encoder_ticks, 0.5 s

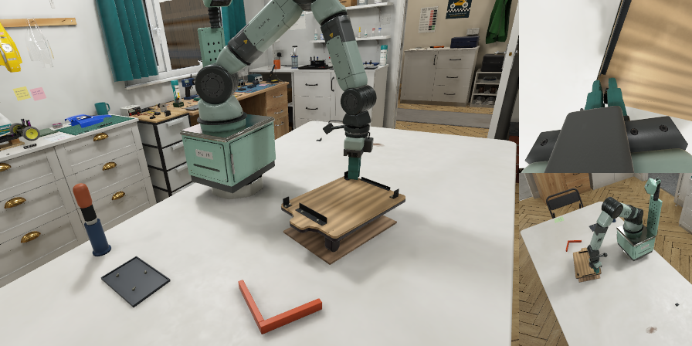R joints -29 45 -17 116 31 23 -21, 408 84 101, -1 0 -100, 17 -99 0, 12. Camera 717 -763 517, -57 71 -41, 80 59 -8
1719,2565,1860,3370,2398,2312,1806,12

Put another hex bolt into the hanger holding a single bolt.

1707,2544,1844,3372,2387,2333,1817,11
